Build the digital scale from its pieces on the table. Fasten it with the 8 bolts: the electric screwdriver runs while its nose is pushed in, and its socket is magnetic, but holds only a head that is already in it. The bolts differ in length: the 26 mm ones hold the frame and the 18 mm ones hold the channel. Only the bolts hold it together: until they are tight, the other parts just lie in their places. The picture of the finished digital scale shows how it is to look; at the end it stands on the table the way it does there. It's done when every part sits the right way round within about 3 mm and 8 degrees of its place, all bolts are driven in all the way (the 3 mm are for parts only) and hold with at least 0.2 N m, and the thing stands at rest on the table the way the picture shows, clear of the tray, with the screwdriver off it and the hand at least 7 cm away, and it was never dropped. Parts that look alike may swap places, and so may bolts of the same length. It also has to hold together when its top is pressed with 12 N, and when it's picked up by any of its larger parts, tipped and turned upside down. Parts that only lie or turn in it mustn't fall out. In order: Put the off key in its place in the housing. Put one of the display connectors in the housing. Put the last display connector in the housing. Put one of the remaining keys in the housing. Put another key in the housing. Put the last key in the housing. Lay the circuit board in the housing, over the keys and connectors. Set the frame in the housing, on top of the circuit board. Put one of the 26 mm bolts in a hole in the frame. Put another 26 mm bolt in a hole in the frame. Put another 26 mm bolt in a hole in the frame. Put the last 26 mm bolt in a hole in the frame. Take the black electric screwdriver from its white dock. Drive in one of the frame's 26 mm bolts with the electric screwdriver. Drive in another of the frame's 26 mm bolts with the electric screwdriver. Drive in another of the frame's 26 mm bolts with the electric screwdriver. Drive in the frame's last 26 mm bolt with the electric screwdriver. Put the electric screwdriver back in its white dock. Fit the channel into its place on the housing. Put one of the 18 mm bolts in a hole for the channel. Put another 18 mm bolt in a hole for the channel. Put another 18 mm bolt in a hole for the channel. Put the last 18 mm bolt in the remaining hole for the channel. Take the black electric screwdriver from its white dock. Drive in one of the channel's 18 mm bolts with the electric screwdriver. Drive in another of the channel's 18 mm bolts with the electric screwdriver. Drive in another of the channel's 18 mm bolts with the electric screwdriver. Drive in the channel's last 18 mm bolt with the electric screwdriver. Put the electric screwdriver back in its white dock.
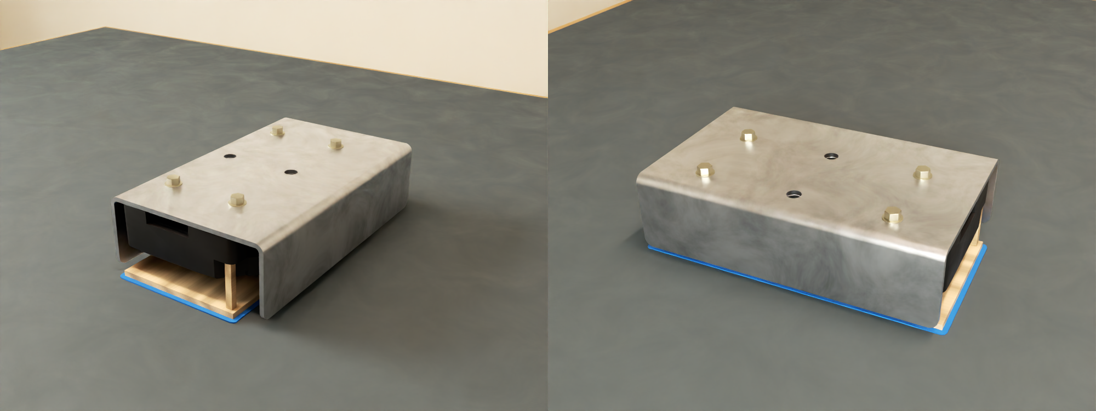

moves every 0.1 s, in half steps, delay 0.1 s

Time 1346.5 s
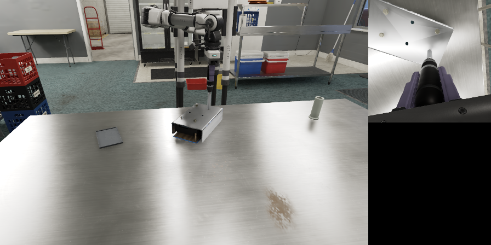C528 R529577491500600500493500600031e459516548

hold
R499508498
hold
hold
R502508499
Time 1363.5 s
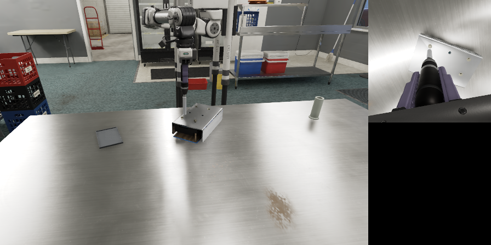C528 R500570465500600500493500600030e460517546

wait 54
R496500502
R492504502
R490506503
R490506503
R490504503
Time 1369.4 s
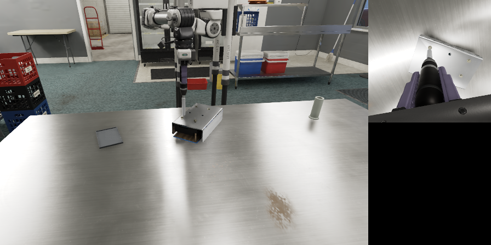C528 R499571466500600500493500600030e459517547

R492504502
R495504503
R498504501
R500504500
R500504500
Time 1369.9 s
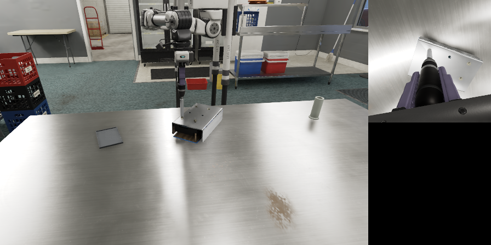C528 R497573466500600500493500600030e459518548

R500502500
R500502500
hold
R502500499
hold
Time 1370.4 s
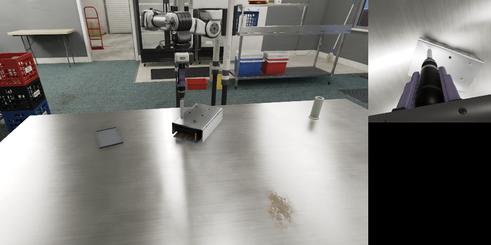C528 R497574466500600500493500600030e459519548

R500500500
hold
R500502500
R500502500
R500504500
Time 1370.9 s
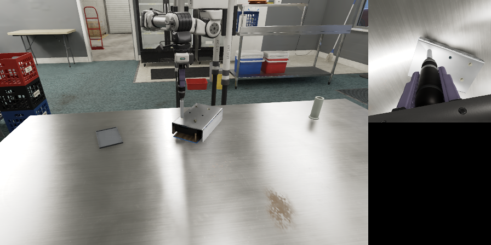C528 R497575466500600500493500600030e459519548

hold
R500504500
R500506500
R500508500
R500510500
R500510500
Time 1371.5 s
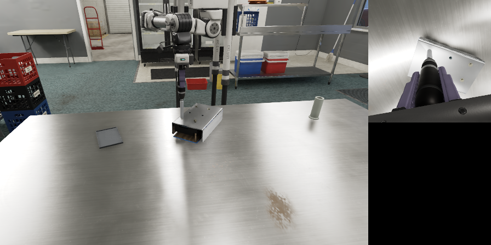C528 R497575466500600500493500600030e459520547

R500510500
R500510500
R500510500
R500510500
hold
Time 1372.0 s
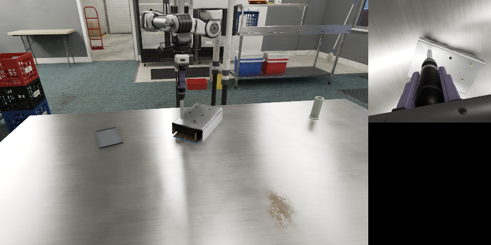C528 R497576466500600500492500600030e459520547

R500510500
hold
R500510500
hold
hold
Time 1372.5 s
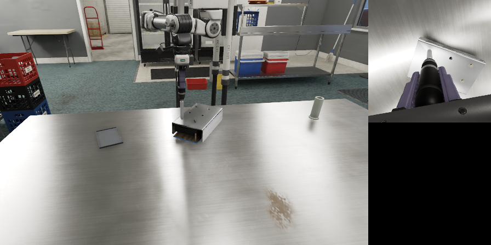C528 R497576466500600500492500600030e459520548

R499508498
hold
R499510498
hold
hold
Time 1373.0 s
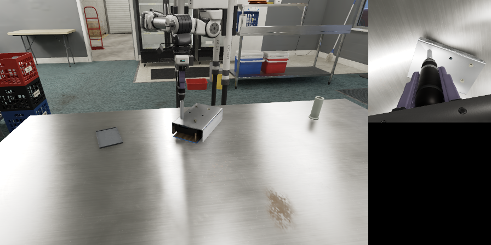C528 R497576466500600500492500600030e459520547

hold
R500510500
hold
hold
R499510498
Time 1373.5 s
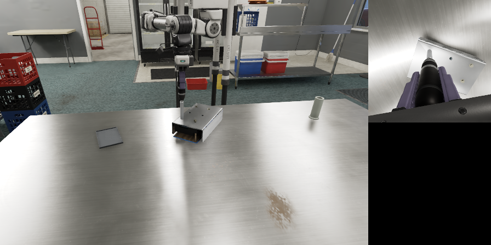C528 R497577466500600500492500600030e459521547

hold
hold
hold
R498510501
hold
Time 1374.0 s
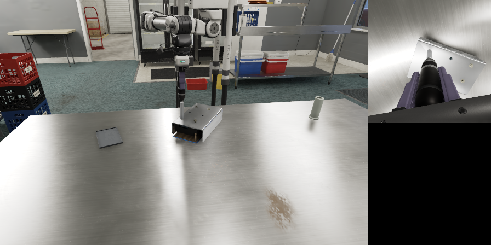C528 R497577466500600500492500600030e459521547

hold
R500508500
R500510500e501496502
hold
R499510498500500500500
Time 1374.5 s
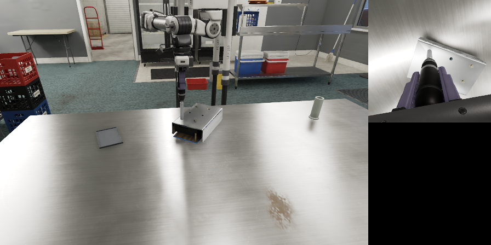C528 R497577466500600500492500600030e459520548

hold
hold
R500510500
hold
hold
hold
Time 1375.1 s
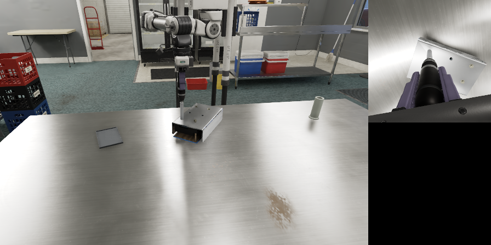C528 R497577466500600500492500600030e459520548

hold
hold
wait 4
R499494498
R501470497
R514450493
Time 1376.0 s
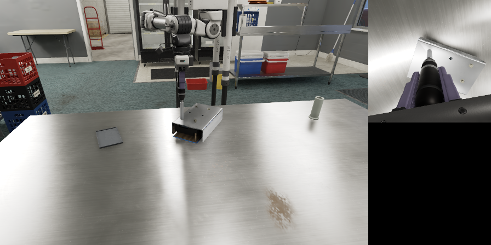C528 R497575466500600500492499600030e459519547

R532434483
R554448474e532470461
R575478463
R572506465
R549522477
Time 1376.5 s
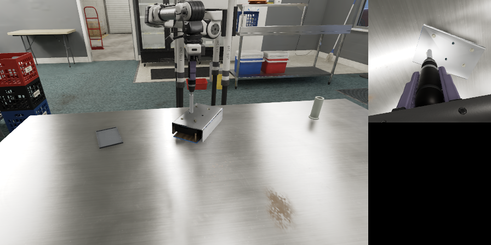C528 R511567459500600500492500600030e467515537

R522522491
R508516498
R503506501
Re500494500
hold
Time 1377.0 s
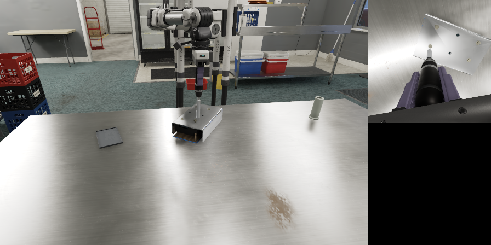C528 R514570458500600500492500600030e468517535

hold
hold
hold
R500498500
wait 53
R497500504498500501500
R495502507496500502500
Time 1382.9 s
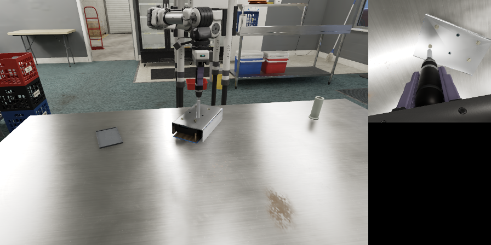C528 R514570458500600500492500600030e468516535

R494504510495500503500
R497504511494500501500
R496504509
R496502509496500502500
R496502509496498502500
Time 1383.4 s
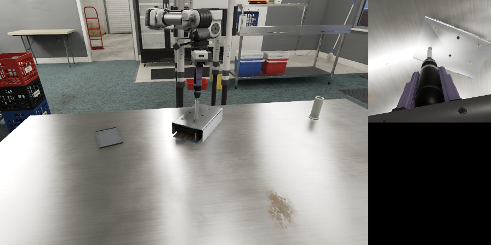C528 R513572460498600495492504600030e465517539

R496504509496498502500
R497504506497500499500
R497504504
R498504501
R499504498
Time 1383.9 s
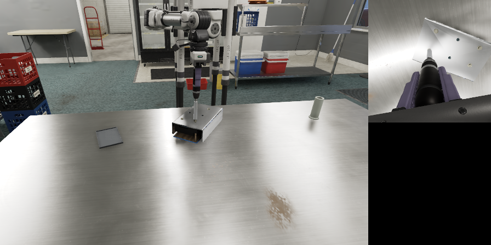C528 R512573462498600493492506599030e463518541

R501504497
R501504497499500503500
R500506500
R499508498
R497510499500500500500
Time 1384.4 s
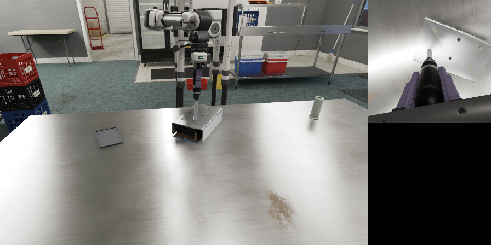C528 R512574461498600493491507599030e464518540

R497510499
R498508501
R500502500
R498502496503500501500
R496502493506500499500
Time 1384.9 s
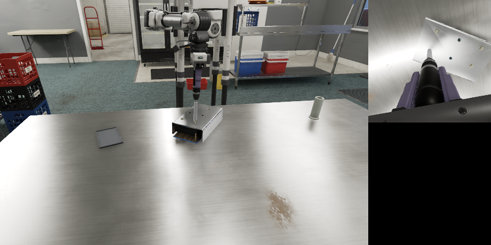C528 R512574461497600493491506599030e464518540

R497504490508500498500e510498488
R497504490506500499500
R500502491506500499500
R498498492
R500496496502500499500
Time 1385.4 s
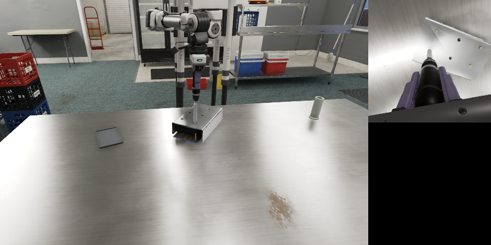C528 R512574459499600499492501600030e466518537

R499496498
R499496498500500500500
hold
R500500500
R500502500
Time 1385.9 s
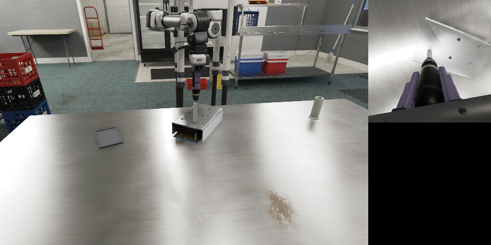C528 R511574458499600500492500600030e467518536

R500504500
hold
R500504500
hold
R500508500
hold
R500510500
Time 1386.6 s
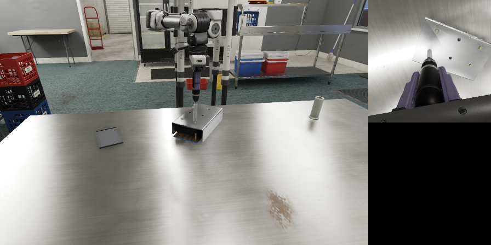C528 R511575458499600500492500600030e467519536

hold
R499510498
R499510498
hold
hold
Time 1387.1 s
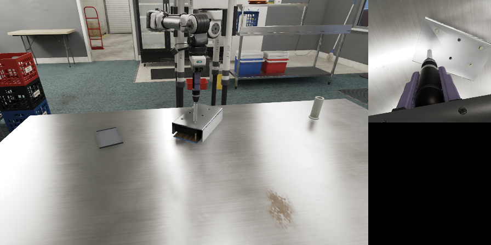C528 R511576458500600500492500600030e467519536

hold
hold
R500510500
hold
hold
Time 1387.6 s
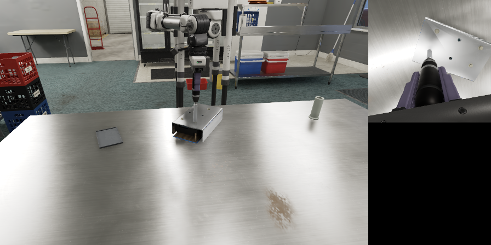C528 R511576458499600500492500600030e466520536

R499510498
hold
hold
hold
hold
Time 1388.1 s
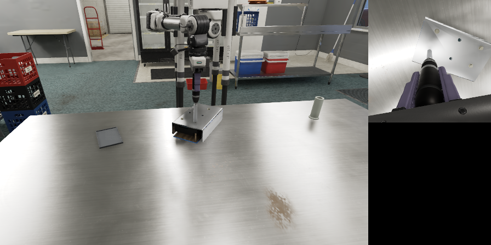C528 R511576458500600500492500600030e467520536

hold
R500510500
hold
hold
hold
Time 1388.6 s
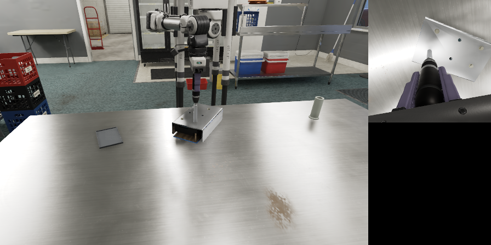C528 R511577458499600500492500600030e466520536

R499510498
hold
hold
R500510500
hold
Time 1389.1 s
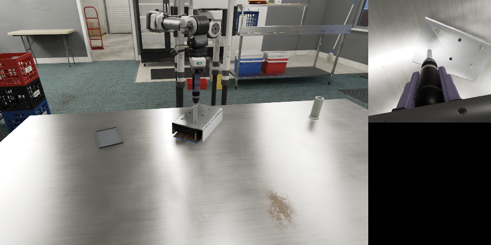C528 R511577458500600500492500600030e466520536

hold
R497510499
hold
hold
hold
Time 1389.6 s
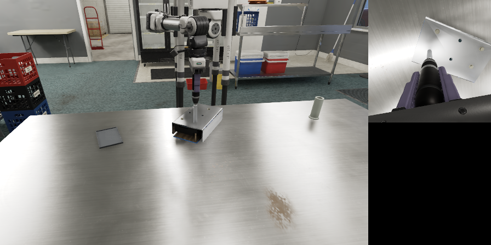C528 R511577458500600500491500600031e466520537

R500510500
hold
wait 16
R500494500
R500472500e503480501
R500448500
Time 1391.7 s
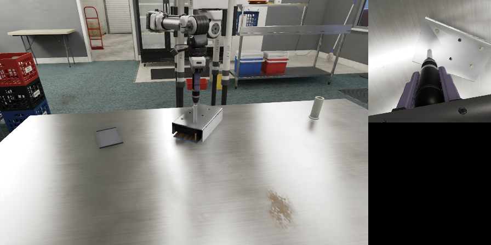C528 R511575458500600500492500600031e466519537

R500424500
R512416505e512458498
R531414508
R557428515e521458489
R583452525
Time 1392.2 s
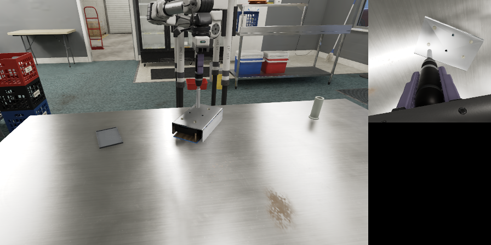C528 R517556460499600500492500600031e470509536

R597474531e529476478
R605488529
R607494528e538486469
R607500532
R605500533e543488466
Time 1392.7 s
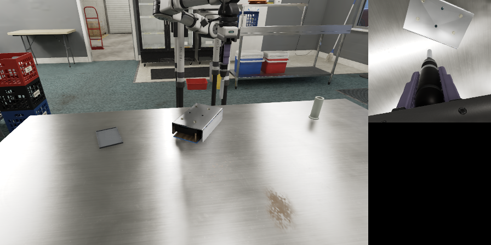C528 R544552468499600500492500600031e479505529

R603498530
R601498526e554486465
R602498528
R604498527e563490465
R604498527
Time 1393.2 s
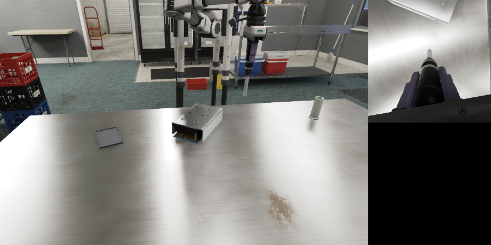C528 R571552475499600500492500600031e493502519

R603496525e571490468
R604496527
R605496529e581490474
R606500531
R604500532e585494481
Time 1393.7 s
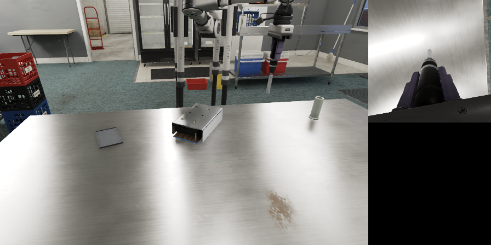C528 R598552483499600500492500600031e514500511

R604502532
R602502532e588498488
R602502532
R602500532e593500497
R604502532
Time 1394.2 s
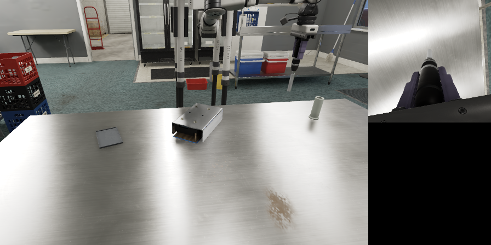C528 R625553491499600500492500600031e537500508

R603508530e596508507
R601514529
R600520527e595516514
R601524524
R593526524
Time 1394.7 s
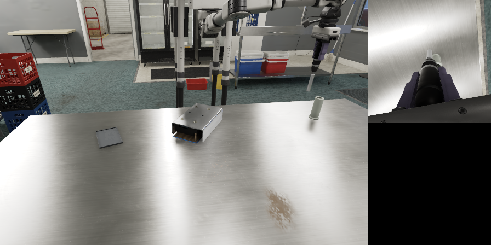C528 R652557498499600500492500600031e563504511

R582526523e579522527
R558524517
R532522510
R513518502
R504512500
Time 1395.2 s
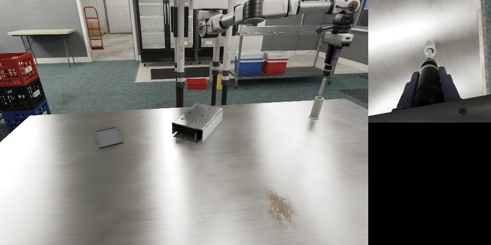C528 R665564502499600500492500600031e576509515

R500506500
hold
hold
hold
R500498500
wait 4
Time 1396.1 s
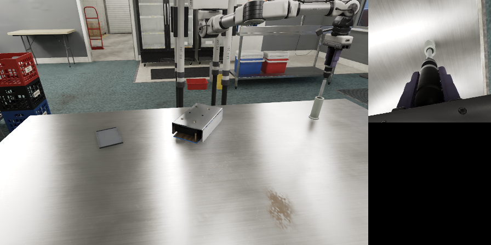C528 R665565502499600500492500600031e576510515

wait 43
R500502500502498499500
R503510501
R503520501
R503532501e501510497
R501544502
R498558501
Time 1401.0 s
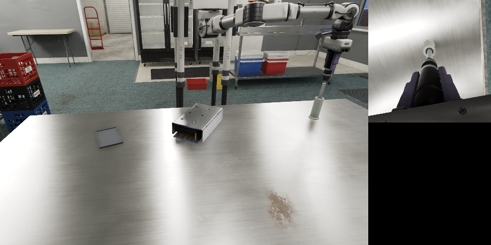C528 R666570502500600501491499600031e577513514

R498568501
R500572500e500532496
R503566501
R501550502
R501532502
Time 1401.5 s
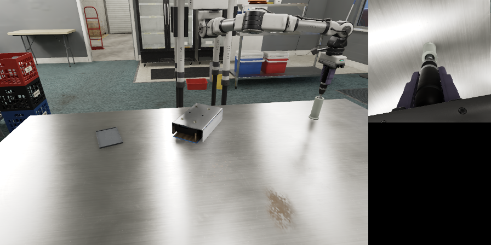C528 R666588502500600501491499600031e577522513

R498520501
R500512500
R500508500
R500504500
hold
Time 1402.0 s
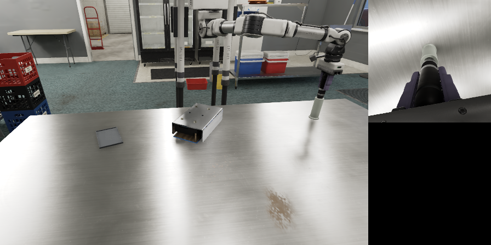C528 R666592502499600501491499600031e577524513

hold
hold
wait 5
R500502500499500498517
hold
hold
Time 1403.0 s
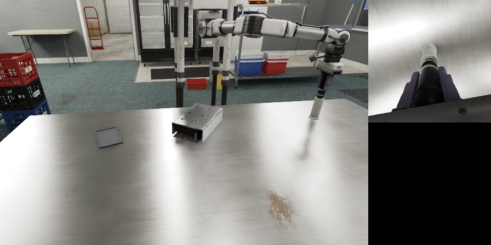C528 R665593502500600500491500600036e577524513

hold
R500500500
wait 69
R500490500
R501464502e499476503
R499438503
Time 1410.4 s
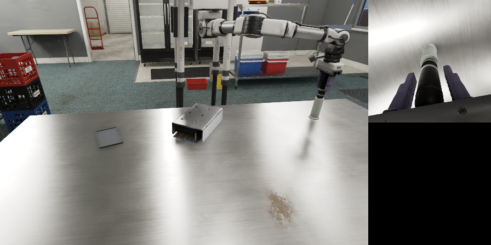C528 R666591502500600500491500600048e576522513

R499424503
R496422502e497460506
R497420504
R495418512
R485416528e484454504
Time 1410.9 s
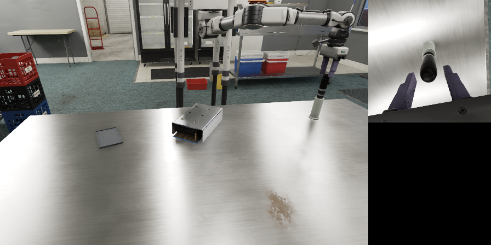C528 R665572503500600500491500600048e575512514

R475414547
R468412560
R465412563e467446506
R463414564
R462414562e474466502
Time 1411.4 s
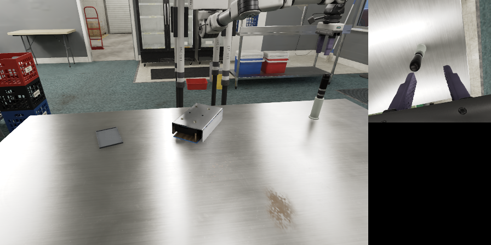C528 R658549516500600500491500600048e567498515

R462414561
R465418554
R470432547
R481452537
R491478518
